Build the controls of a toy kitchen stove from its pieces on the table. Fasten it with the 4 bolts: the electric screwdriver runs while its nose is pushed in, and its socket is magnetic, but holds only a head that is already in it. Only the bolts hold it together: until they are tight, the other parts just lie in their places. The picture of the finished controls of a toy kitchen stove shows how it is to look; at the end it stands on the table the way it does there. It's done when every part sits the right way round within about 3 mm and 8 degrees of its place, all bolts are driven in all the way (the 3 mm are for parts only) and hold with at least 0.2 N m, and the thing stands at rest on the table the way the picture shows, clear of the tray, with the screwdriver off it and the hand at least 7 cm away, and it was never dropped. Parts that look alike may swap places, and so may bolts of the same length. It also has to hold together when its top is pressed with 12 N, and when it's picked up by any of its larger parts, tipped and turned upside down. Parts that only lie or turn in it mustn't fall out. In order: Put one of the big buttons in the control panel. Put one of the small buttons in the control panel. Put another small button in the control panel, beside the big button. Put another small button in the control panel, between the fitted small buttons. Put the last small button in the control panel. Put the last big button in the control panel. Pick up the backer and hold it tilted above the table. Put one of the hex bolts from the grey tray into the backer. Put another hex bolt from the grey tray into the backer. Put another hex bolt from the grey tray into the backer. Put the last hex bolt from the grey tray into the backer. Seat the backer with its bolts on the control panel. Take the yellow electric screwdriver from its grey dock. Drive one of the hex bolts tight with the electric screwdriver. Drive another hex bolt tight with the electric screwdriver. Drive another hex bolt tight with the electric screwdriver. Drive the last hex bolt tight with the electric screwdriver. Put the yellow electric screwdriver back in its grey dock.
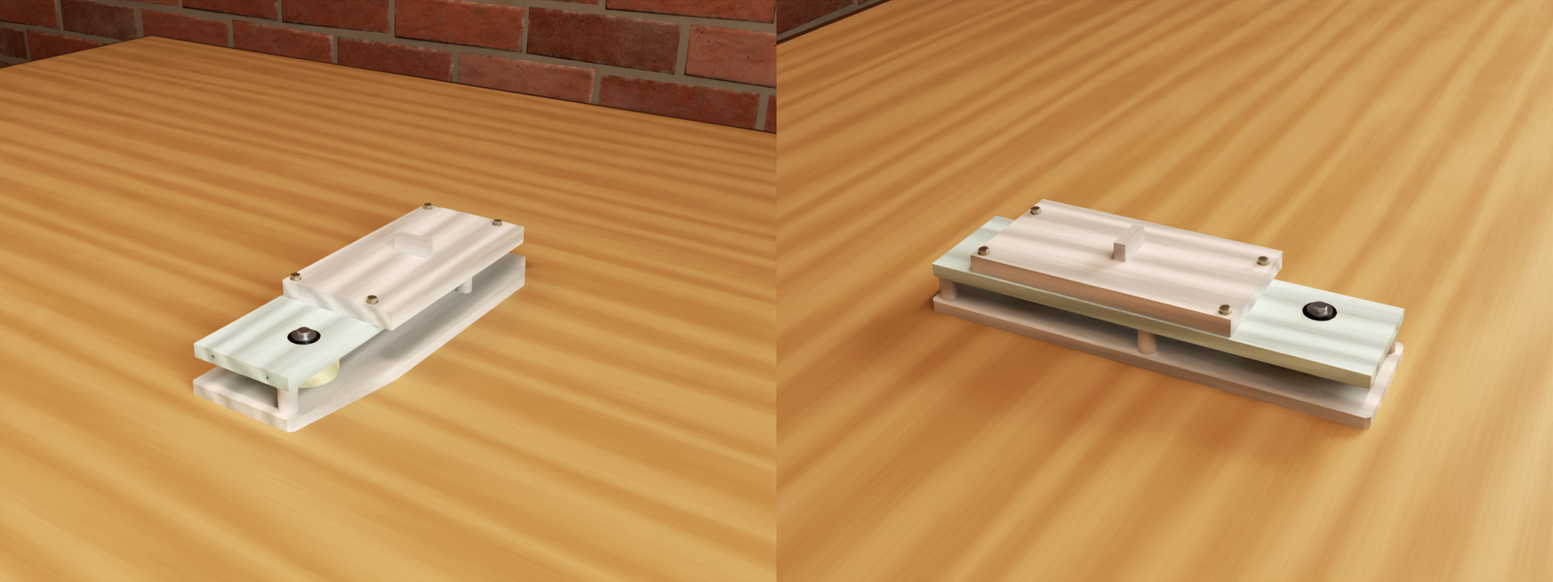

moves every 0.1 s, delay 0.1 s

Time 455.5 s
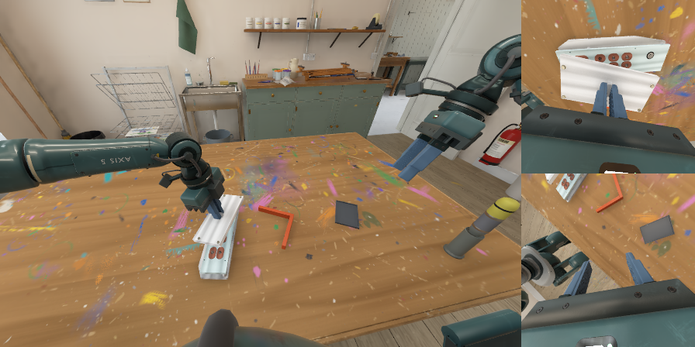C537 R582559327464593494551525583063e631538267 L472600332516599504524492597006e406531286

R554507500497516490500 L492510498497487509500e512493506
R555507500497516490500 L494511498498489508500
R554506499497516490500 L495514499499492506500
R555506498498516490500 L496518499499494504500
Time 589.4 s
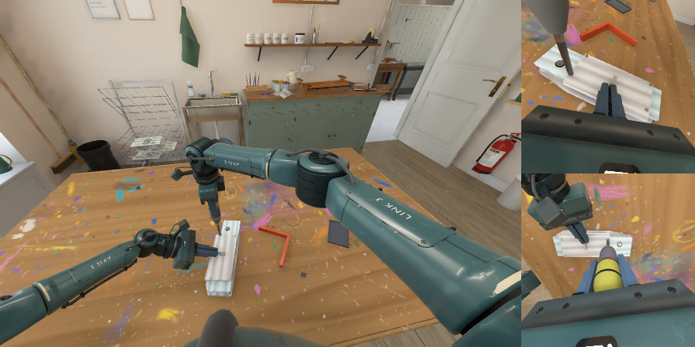C537 R464613351501600502478499598034e529552314 L464647333580556520523501403003e394586260

hold
R501505502
R499505502
hold
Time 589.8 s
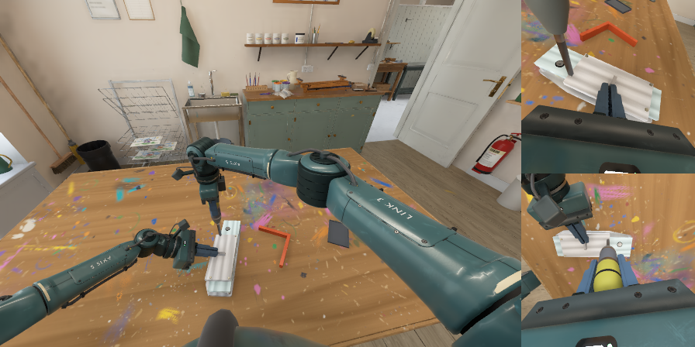C537 R465614351500600501478499598034e529552314 L464647333580556520523501403003e394586260

R499505501
R499505500
hold
hold
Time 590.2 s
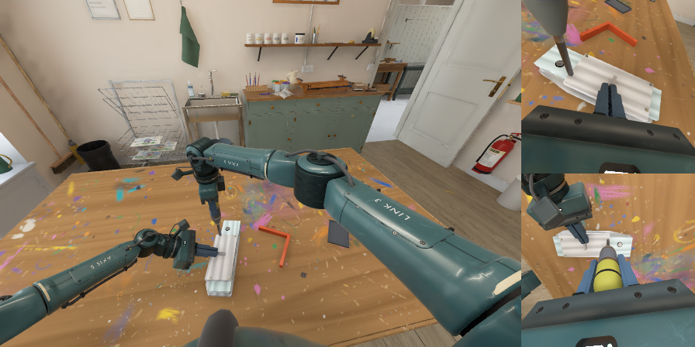C537 R464614351501600501478499598034e528552313 L464647333580556520523501403003e394586260

R500504500
R501505500
hold
hold
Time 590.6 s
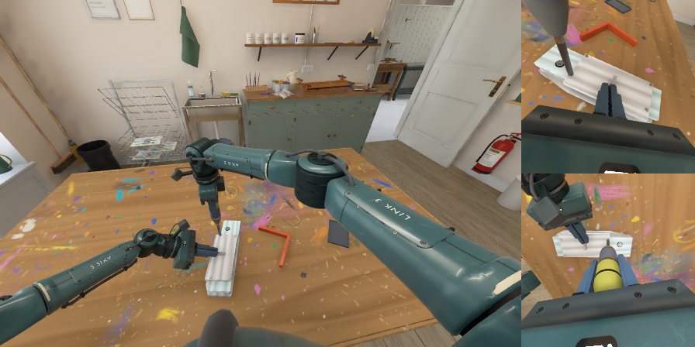C537 R464614351500600501478499598034e529552314 L464647333580556520523501403003e394586260

hold
hold
hold
hold
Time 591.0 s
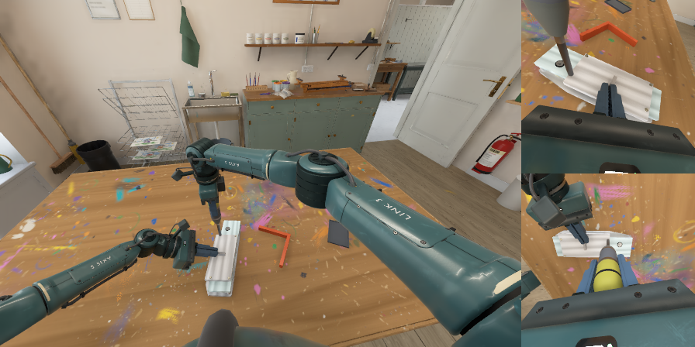C537 R464614351500600501478499598034e529552314 L464647333580556520523501403003e394586260

Re499497500
R500505501
hold
hold
